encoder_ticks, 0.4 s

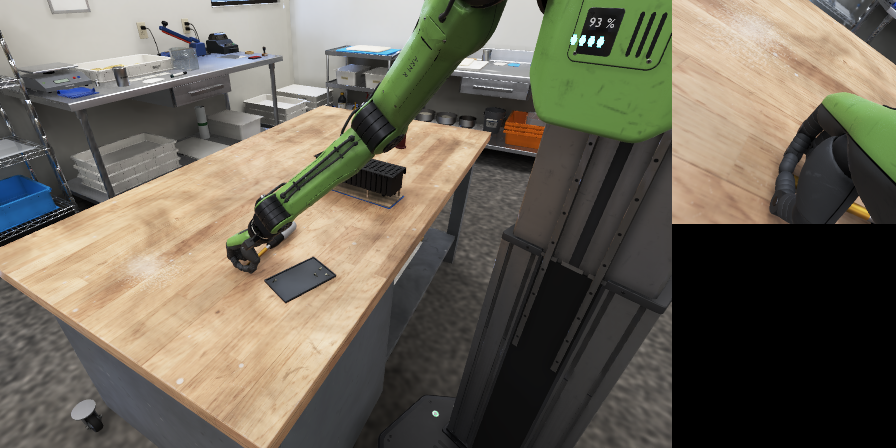R joints -12 38 59 -38 85, 294 -581 1, 4 0 -100, 29 -96 1, 0, tips 17 39 106, 19 52 108, 7 45 64, -10 42 57. Torso joints 856. Base. Camera 571 133 606, -53 -66 -54, -78 63 0
1915,2481,2720,1617,3018,0,17,39,106,19,52,108,7,45,64,-10,42,57,856,0,0,2048

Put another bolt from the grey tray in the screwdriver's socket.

1909,2485,2710,1650,3044,0,17,42,104,20,49,106,7,45,64,-10,42,58,857,0,0,2048
